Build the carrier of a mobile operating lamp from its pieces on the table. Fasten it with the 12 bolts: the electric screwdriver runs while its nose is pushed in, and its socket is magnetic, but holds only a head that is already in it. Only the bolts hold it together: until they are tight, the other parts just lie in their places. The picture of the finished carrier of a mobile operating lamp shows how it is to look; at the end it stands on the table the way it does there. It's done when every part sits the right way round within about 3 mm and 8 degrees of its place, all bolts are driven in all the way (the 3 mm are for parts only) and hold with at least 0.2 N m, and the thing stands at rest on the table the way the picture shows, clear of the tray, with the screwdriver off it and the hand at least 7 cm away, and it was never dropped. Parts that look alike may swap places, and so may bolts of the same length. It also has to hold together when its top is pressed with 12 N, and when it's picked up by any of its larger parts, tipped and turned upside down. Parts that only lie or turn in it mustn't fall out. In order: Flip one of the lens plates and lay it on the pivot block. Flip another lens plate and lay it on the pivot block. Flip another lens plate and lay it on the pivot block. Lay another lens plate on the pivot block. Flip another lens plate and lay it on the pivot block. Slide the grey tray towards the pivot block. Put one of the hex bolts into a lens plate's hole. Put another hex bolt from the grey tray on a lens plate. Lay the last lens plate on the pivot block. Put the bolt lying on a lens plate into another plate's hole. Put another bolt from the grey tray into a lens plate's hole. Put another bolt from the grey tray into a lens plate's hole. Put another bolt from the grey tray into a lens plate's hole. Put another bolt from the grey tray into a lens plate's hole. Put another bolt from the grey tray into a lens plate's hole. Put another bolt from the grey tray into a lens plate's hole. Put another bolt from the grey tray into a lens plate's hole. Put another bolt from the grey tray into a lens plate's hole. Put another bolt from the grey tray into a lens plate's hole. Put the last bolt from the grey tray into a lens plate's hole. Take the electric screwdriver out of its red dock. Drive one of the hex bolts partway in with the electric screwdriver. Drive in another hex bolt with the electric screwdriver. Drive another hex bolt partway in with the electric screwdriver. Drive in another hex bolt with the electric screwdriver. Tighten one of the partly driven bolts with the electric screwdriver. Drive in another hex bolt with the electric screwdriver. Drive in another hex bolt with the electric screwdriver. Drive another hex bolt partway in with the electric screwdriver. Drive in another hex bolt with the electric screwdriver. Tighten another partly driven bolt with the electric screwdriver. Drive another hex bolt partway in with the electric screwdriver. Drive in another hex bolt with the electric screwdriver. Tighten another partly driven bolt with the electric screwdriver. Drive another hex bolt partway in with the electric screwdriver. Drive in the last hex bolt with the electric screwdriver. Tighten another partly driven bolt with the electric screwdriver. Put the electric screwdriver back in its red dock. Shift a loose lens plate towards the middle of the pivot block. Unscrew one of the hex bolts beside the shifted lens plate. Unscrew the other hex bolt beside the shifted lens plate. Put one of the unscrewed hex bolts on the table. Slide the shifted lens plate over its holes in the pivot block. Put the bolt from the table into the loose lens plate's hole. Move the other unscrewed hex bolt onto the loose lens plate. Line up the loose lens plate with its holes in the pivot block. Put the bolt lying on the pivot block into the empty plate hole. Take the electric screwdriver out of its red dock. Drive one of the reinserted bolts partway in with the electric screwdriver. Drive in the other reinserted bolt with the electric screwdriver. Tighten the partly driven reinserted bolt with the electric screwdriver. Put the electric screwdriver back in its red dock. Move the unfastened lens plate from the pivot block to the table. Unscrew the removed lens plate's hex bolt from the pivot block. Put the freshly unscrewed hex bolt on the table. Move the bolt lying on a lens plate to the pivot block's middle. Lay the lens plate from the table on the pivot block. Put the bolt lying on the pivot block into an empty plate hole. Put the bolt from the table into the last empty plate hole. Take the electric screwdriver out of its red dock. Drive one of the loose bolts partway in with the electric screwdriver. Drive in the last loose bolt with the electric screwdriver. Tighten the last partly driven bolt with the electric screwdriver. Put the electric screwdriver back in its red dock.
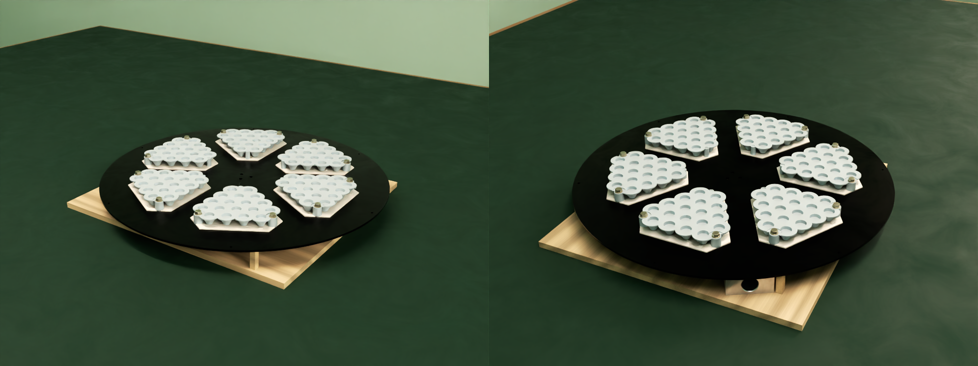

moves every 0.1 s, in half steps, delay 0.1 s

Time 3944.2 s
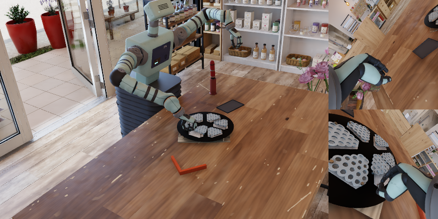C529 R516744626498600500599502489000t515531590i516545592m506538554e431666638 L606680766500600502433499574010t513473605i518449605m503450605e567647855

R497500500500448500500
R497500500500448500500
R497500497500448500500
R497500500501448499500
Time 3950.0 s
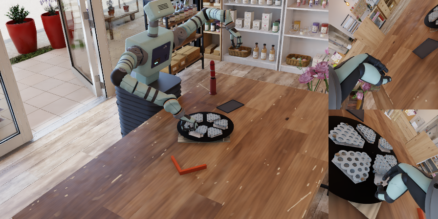C529 R516744626498600501598503479008t514525590i515554592m506537562e432664637 L606680766500600502433499574010t513473605i518449605m503450605e567647855

R499496501499576499500
R500494500499578499500
R499496499499580499500
R499496499497580500500
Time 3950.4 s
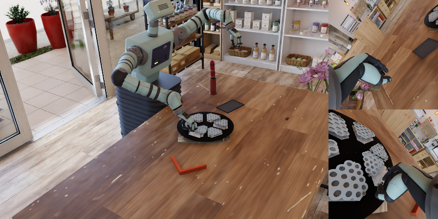C529 R517744626499600502570502429008t514525590i515554592m506537562e435667637 L605680766500600502433499574010t513473605i518449605m503450605e567647855

R497496500499580501500e552514496
R499496501499572501500
R499498501499556501500
R499496501499538501500
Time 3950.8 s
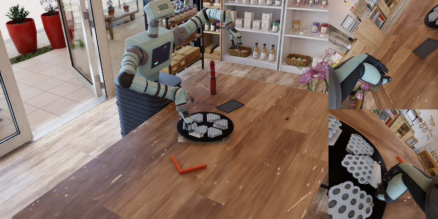C529 R518744626501600502522502402008t514525590i515554592m506537562e444670637 L606680766500600502433499574010t513473605i518449605m503450605e567647855

hold
R497496500500504503500
hold
hold
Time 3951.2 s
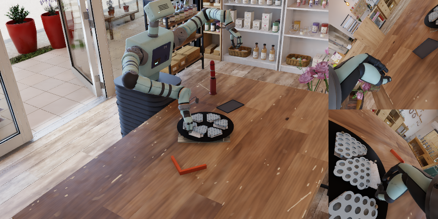C529 R518744626500600502510502400008t514525590i515554592m506537562e446670637 L605680766500600502433499574010t513473605i518449605m503450605e567647855

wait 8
Rt500503500i500497500
Rt500505500i500495500
hold
R497498500i500495500
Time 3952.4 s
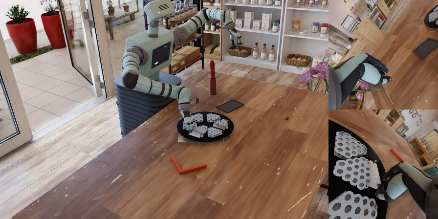C529 R518744626500600502510502401003t514528590i515551592m506537562e446670637 L606680766500600502433499574010t513473605i518449605m503450605e567647855

Ri500495500
Rt500502500i500495500
Rt500503500i501495499
Rt500503500i500499500
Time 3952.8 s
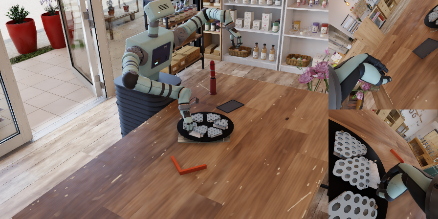C529 R518744626500600502510502401000t514530590i515546592m506537562e446670637 L606680766500600502433499574010t513473605i518449605m503450605e567647855

Rt500504500
Rt501501499i501497499
Rt501503498i501494497m500500498
Rm500500497
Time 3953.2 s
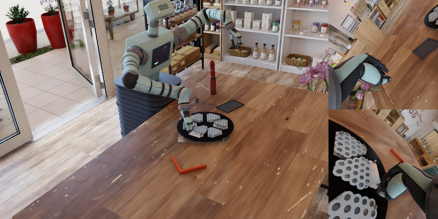C529 R518744626500600502510502401000t515532591i516546593m506537562e446670637 L606680766500600502433499574010t513473605i518449605m503450605e567647855

hold
Rm500500497
hold
Rm500500497
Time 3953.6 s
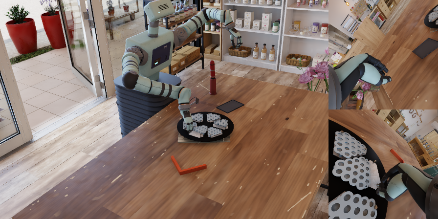C529 R518744626500600502510502401000t515531591i516546592m506537558e446670637 L606680766500600502433499574010t513473605i518449605m503450605e567647855

R499498504t500504498
Rm500500497
R497498503500498500500
R499498501500488500500
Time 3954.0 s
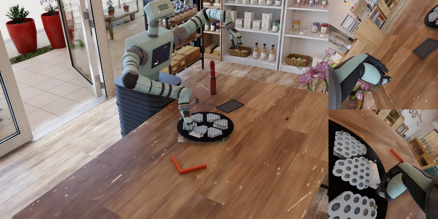C529 R518744626500600502510502401000t514532590i515546593m506537555e446670637 L606680766500600502433499574010t513473605i518449605m503450605e567647855

R499498501500476500500
R499498501500464500500
R499500501500454500500
R499500501501450499500i501494497
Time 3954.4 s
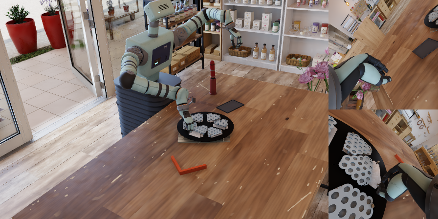C529 R518744626499600502536502407000t514532590i515546593m506537554e440669637 L605680766500600502433499574010t513473605i518449605m503450605e567647855

R499498501500450497500
R497498503499450499500e475488503
R497498503500450500500
R497498503501450499500
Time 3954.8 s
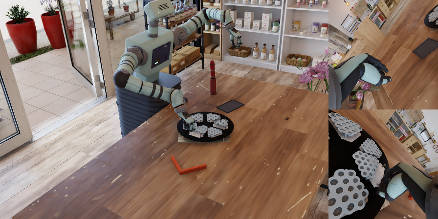C529 R517744626499600501568502427000t514532590i515546593m506537554e434667637 L606680766500600502433499574010t513473605i518449605m503450605e567647855

R496498501501450499500
R496500501501450501500
R497500503500450500500
R497498503501450499500t501503499
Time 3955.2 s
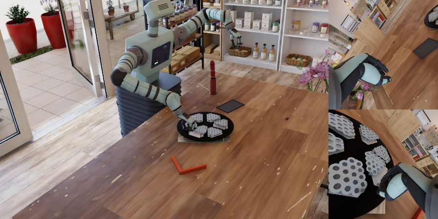C529 R517744626498600501591502459000t514532590i516545592m506537554e431665638 L606680766500600502433499574010t513473605i518449605m503450605e567647855

R497498500500450500500
R497498500500450500500
R497498500500450500500
R497498500500450500500
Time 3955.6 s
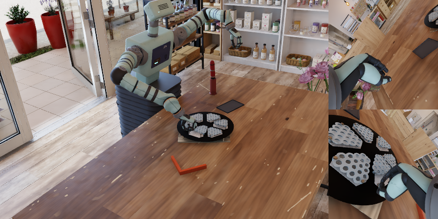C529 R516744626498600500600502496000t515532590i516545593m506537554e432664637 L606680766500600502433499574010t513473605i518449605m503450605e567647855

R497498500501450499500
R499498501501450499500
R499498501501450499500
R499498501500450500500i501494496
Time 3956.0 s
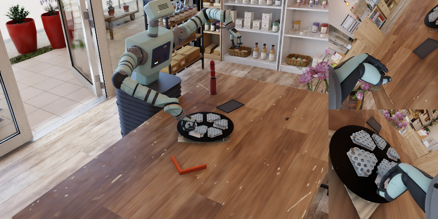C529 R516744626499600499594501534000t515532590i515545593m506537554e434671637 L605680766500600502433499574010t513473605i518449605m503450605e567647855

R499498501500452500500
R499498501500462500500
R499498501500474500500e524508499
R499498501500486500500
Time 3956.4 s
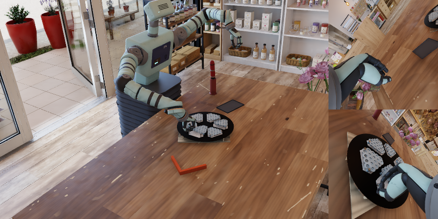C529 R515744625499600499580502560000t515532590i516545592m506537554e438674637 L606680766500600502433499574010t513473605i518449605m503450605e567647855

hold
hold
hold
hold
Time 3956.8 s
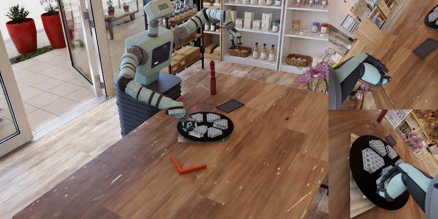C529 R515744625499600499579502561000t515532590i516545593m506537554e439674637 L605680766500600502433499574010t513473605i518449605m503450605e567647855

hold
Rt500502499
hold
hold
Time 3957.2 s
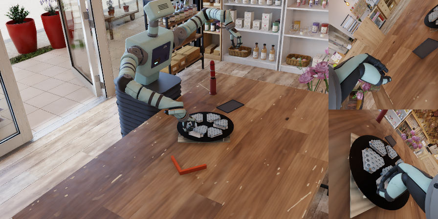C529 R515744625499600499579502561000t515532590i516545592m506537554e439674637 L606680766500600502433499574010t513473605i518449605m503450605e567647855

R500496503
hold
hold
hold
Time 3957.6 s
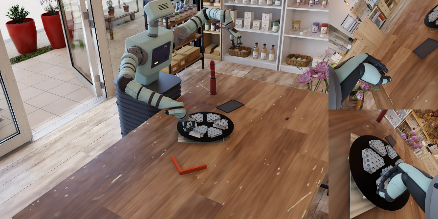C529 R516744625499600499579502561000t514531590i516545592m506537554e439674637 L605680766500600502433499574010t513473605i518449605m503450605e567647855

hold
hold
hold
hold
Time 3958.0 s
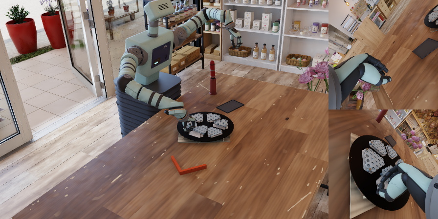C529 R516744625499600499579502561000t514531590i516545592m506537554e439674637 L605680766500600502433499574010t513473605i518449605m503450605e567647855

hold
hold
hold
hold
hold
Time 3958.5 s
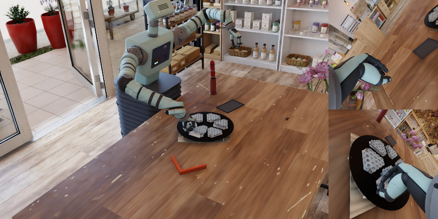C529 R516744625499600499579502561000t514531590i516545592m506537554e439674637 L605680766500600502433499574010t513473605i518449605m503450605e567647855

Rt500503500
Rt500501500i500498499
Rt500499500i500501500
R499498501
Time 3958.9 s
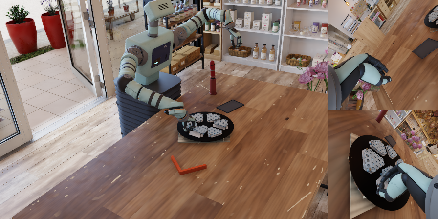C529 R516744625499600499579502561000t514531590i516545593m506537554e439674637 L605680766500600502433499574010t513473605i518449605m503450605e567647855

Rt500498500i500502500
Rt500497500i500503500
Rt500495500i499504500
R497496500t500495500i499508499m500499504
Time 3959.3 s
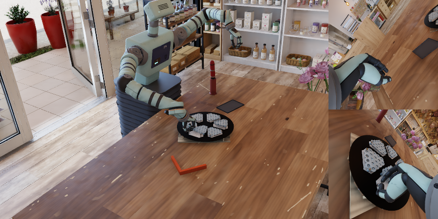C529 R516744625499600499579502561002t514528590i515548593m506537554e439674637 L606680766500600502433499574010t513473605i518449605m503450605e567647855

Rt500497500i499506499m500500505
Rm500499506
Rm499500504
Rt500500501m499500503
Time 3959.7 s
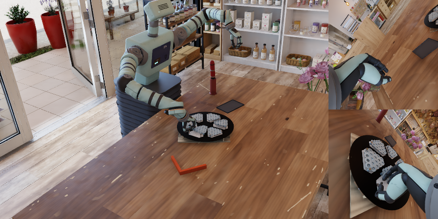C529 R515744625499600499579502561007t514525590i515554592m506536560e439674637 L605680766500600502433499574010t513473605i518449605m503450605e567647855

hold
hold
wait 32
R499498501500506500500t500498500i500502500
R499498501500520500500
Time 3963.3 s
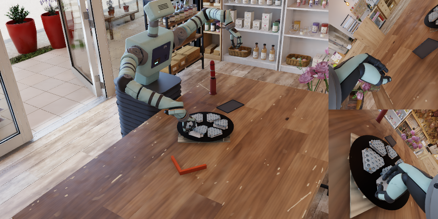C529 R516744625499600499580502561007t514525591i515554592m505536562e439674637 L605680766500600502433499574010t513473605i518449605m503450605e567647855

R499496499500538500500
R499496499500560500500
R497496500500574500500
R497496500500576500500
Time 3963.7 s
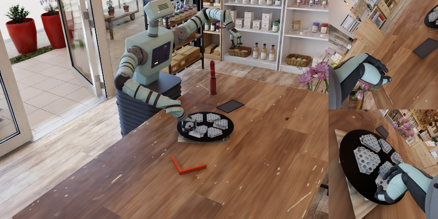C529 R516744625498600500596502528010t514523591i515556592m505536562e433669637 L605680766500600502433499574010t513473605i518449605m503450605e567647855

R499496501500574500500e504450501
R497496503500570500500
R497496503500566500500
R499496501499570499500
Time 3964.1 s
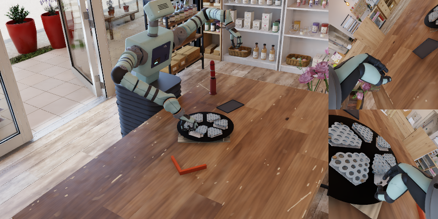C529 R516744626498600502597503474010t514523591i515556592m505536562e433661638 L606680766500600502433499574010t513473605i518449605m503450605e568647855

R500494500499576499500
R499494499499580499500
R499496499497580500500
R500496500497568500500
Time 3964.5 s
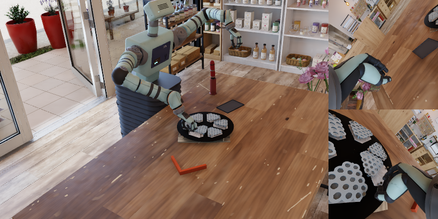C529 R517744626500600503566502425010t514523591i515556592m505536562e436665637 L605680766500600502433499574010t513473605i518449605m503450605e567647855

R500496500499552501500
R497496500499530501500e527502499
hold
hold
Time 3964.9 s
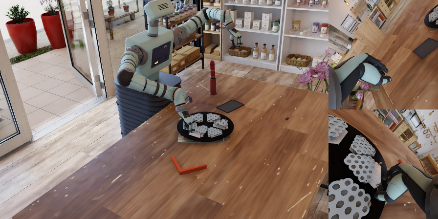C529 R517743626500600502539501408010t514523591i515556592m505536562e441666637 L606680766500600502433499574010t513473605i518449605m503450605e567647855

hold
hold
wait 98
R499494501
R499486501
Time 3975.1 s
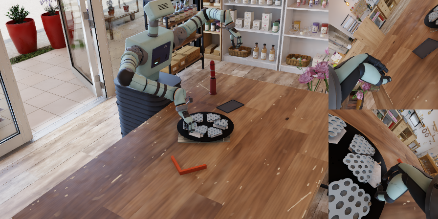C529 R517743626500600502539502408010t514523591i515556592m505536562e441666637 L606680766500600502433499574010t513473605i518449605m503450605e567647855

R499476501
R499468501
R497468503
R497472500
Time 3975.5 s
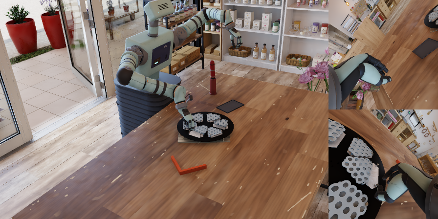C529 R517738626500600501539501408010t514523591i515556592m505536562e439663637 L606680766500600502433499574010t513473605i518449605m503450605e567647855

R500482500
hold
hold
hold
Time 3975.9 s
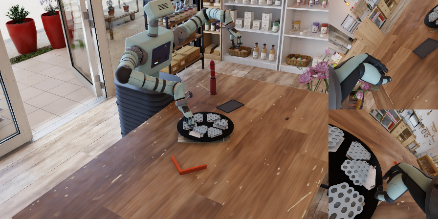C529 R517736626500600501539501408010t514523591i515556592m505536562e439662637 L606680766500600502433499574010t513473605i518449605m503450605e567647855

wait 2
Ri500500501m500500501
Rt501495505i499506507m500501507
Rt500485512i499517513m499506523
Rt501475513i502527511m499528538
Rt501471507i504525505m500548535
Rt499480502i505513501m500541521
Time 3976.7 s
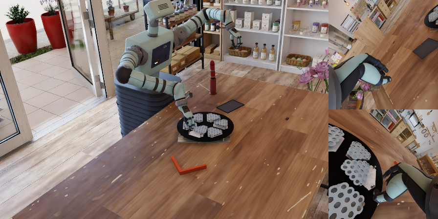C529 R517736626500600502539501408046t515505604i514578605m503549593e439662637 L606680766500600502433499574010t513473605i518449605m503450605e567647855

Rt498489499i505506499m502528504
Ri503503500m501514500
hold
Rm501504500
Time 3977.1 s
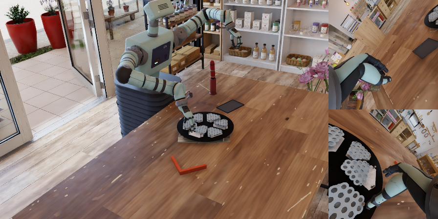C529 R517736626500600502539501408081t513490603i520589604m505587605e439662637 L606680766500600502433499574010t513473605i518449605m503450605e567647855

Rt500503501i500494501m501494500
Rt500509501i500489501m500488500
Rt500511501i500489500m500488500
Rt499512500m500488500
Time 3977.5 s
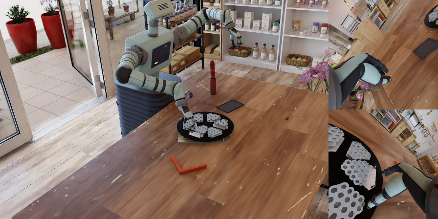C529 R517736626500600502539501408073t513495605i520580607m505581605e439662637 L606680766500600502433499574010t513473605i518449605m503450605e567647855

Rt499511500i500493499m500488500
Rt500512500i500489500m500488500
Rt500513500i500488500m500488500
Rt500511500i500488500m500488500
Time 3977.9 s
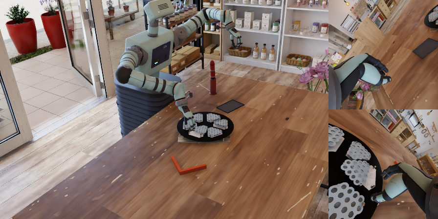C529 R517736626500600502539501408046t513509605i520569606m505567605e439662637 L606680766500600502433499574010t513473605i518449605m503450605e567647855

Rt500510500i500488500m500489500
Rt500510500i500495500m500495500
Rt500503500i500494500m500496500
Rt500504500
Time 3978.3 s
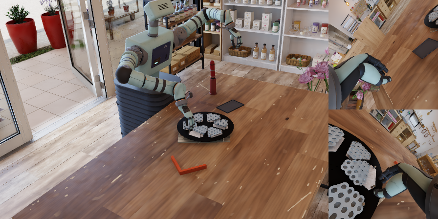C529 R517736626500600502539501408023t513521605i520557606m505556605e439662637 L606680766500600502433499574010t513473605i518449605m503450605e567647855

Rt500505499i500496499m500496499
Rt501516496i499492498m500492497
Rt500501500i500501500m500501500
Rt500498501i500502501m500502501
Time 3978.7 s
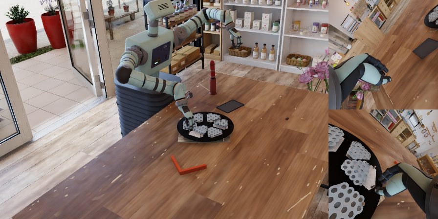C529 R517736626500600502539501408008t513530603i519551604m505550604e439662637 L606680766500600502433499574010t513473605i518449605m503450605e567647855

hold
hold
R497496500500502500500
R499498501
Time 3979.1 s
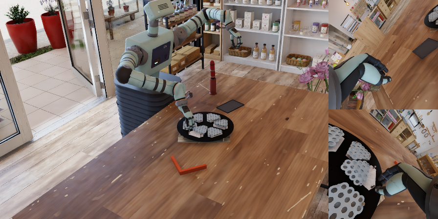C529 R517736626500600502539501408016t513525605i520554606m505554605e439662637 L606680766500600502433499574010t513473605i518449605m503450605e567647855

R499500504
R499502504499502499500
R499502504497504500500
R500502503497504500500
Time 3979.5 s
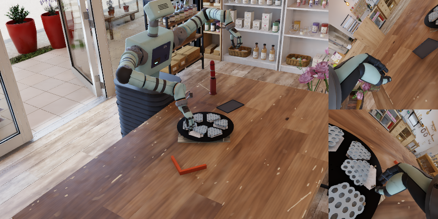C529 R517736626500600501537501407016t513525605i520554606m505554605e440663637 L606680766500600502433499574010t513473605i518449605m503450605e567647855

R500502503499504499500
R500504503499504499500
R499504504
R497502503499502499500
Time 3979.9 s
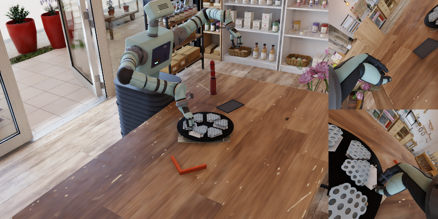C529 R518738627500600500535499406016t513525605i520554606m505554605e441664637 L606680766500600502433499574010t513473605i518449605m503450605e567647855

hold
hold
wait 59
R500498503
R500502503
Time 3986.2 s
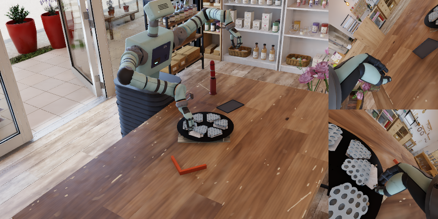C529 R518738627501600499534499406016t513525605i520554606m505554605e441664637 L606680766500600502433499574010t513473605i518449605m503450605e567647855

R499504501
R497508500
R500510500
R500512500
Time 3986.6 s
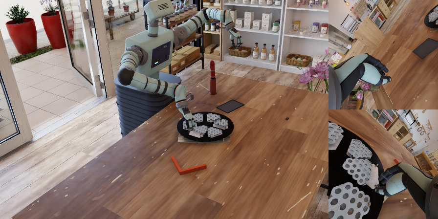C529 R518740627501600499534499406016t513525605i520554606m505554605e442665637 L606680766500600502433499574010t513473605i518449605m503450605e567647855

R500510500
R500506500
R500504500
hold
